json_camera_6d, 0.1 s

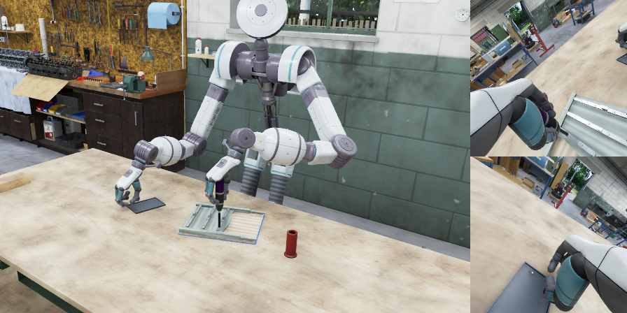R -472 215 1867, -3 94 34, -72 22 -66, 0, tips 24 43 133, 27 73 135, 9 54 93. L -66 163 1636, 1 94 34, 72 -25 65, 23, tips 21 -30 153, 35 -71 154, 10 -75 153. Base. Camera 1608, 3 -94 -33
{"right": {"position": [-0.472, 0.215, 1.867], "rotation": [0.691, 0.261, -0.674, -0.722, 0.217, -0.656], "gripper": 0.000, "thumb": [0.024, 0.043, 0.133], "index": [0.027, 0.073, 0.135], "middle": [0.009, 0.054, 0.093]}, "left": {"position": [-0.066, 0.163, 1.636], "rotation": [-0.698, -0.237, 0.676, 0.716, -0.248, 0.652], "gripper": 0.023, "thumb": [0.021, -0.030, 0.153], "index": [0.035, -0.071, 0.154], "middle": [0.010, -0.075, 0.153]}, "base": [0.000, 0.000, 0.000]}

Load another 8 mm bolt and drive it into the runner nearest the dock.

{"right": {"position": [-0.472, 0.216, 1.866], "rotation": [0.691, 0.261, -0.674, -0.722, 0.217, -0.656], "gripper": 0.000, "thumb": [0.024, 0.043, 0.133], "index": [0.027, 0.073, 0.135], "middle": [0.009, 0.055, 0.093]}, "left": {"position": [-0.065, 0.167, 1.638], "rotation": [-0.697, -0.239, 0.676, 0.717, -0.253, 0.650], "gripper": 0.008, "thumb": [0.025, -0.065, 0.141], "index": [0.031, -0.056, 0.148], "middle": [0.008, -0.054, 0.143]}, "base": [0.000, 0.000, 0.000]}
